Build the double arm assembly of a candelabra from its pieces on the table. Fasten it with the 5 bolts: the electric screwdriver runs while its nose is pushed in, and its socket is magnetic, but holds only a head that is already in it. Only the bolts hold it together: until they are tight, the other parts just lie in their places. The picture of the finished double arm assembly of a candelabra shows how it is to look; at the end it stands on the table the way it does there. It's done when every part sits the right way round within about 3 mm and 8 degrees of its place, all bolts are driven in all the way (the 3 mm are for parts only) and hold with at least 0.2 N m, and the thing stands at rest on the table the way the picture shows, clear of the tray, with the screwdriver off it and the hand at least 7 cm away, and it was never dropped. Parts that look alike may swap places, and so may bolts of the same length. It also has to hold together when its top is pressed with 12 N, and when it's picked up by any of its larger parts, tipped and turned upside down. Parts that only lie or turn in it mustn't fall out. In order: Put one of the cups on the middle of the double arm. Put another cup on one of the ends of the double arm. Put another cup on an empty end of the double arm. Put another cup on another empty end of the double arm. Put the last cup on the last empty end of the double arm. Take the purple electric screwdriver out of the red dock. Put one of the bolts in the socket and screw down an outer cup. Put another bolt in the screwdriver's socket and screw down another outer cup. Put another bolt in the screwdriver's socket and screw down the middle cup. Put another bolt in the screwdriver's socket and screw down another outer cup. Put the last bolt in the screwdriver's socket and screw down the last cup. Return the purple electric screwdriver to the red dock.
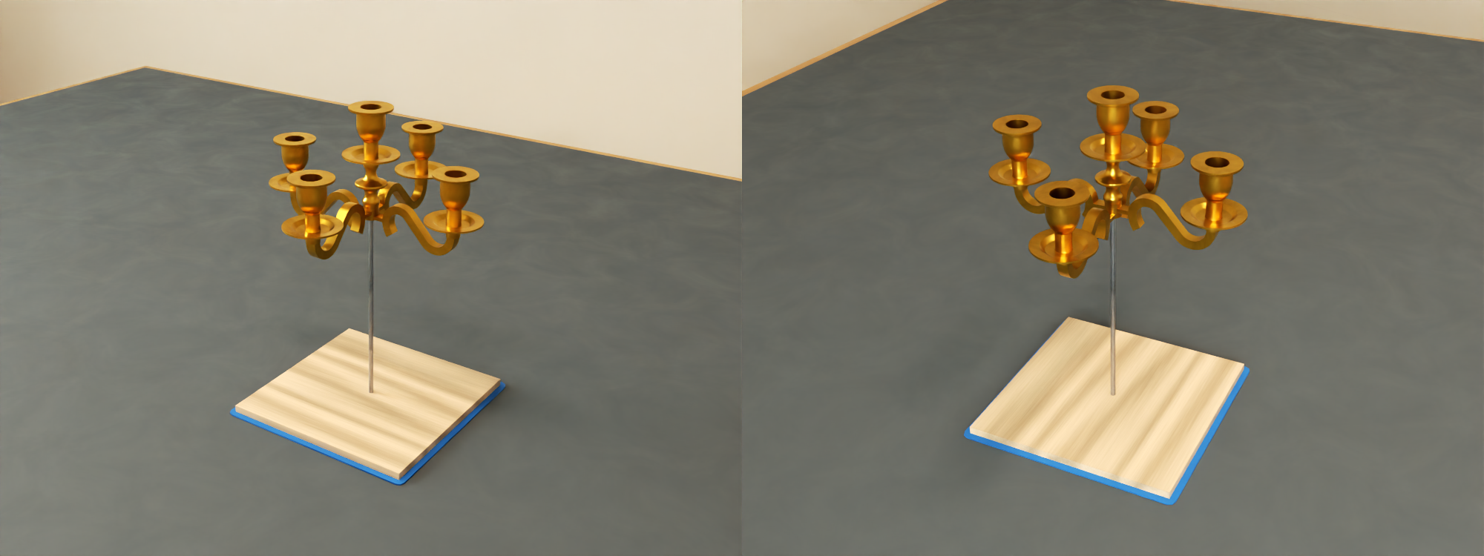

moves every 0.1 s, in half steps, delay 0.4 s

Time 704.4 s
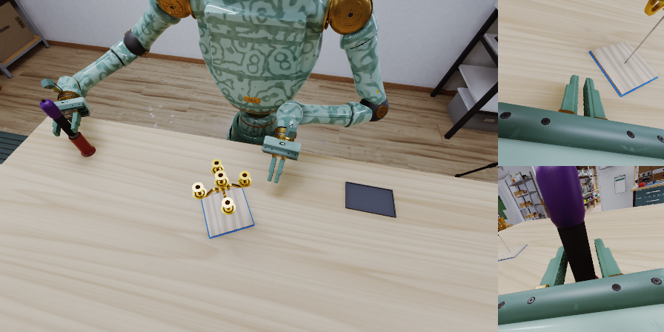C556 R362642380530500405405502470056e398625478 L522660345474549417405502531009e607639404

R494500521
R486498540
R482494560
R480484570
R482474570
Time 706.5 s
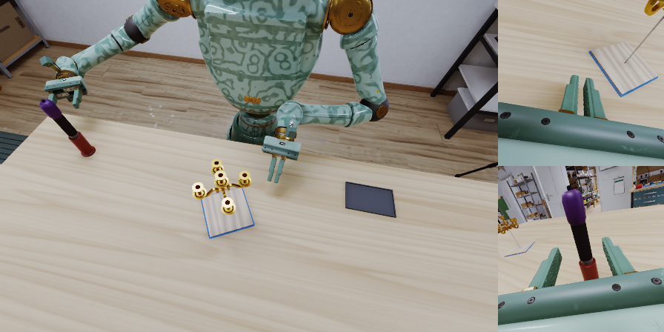C556 R356636400530500405405502470062e398618489 L522660345474549417405502531009e607639404

done
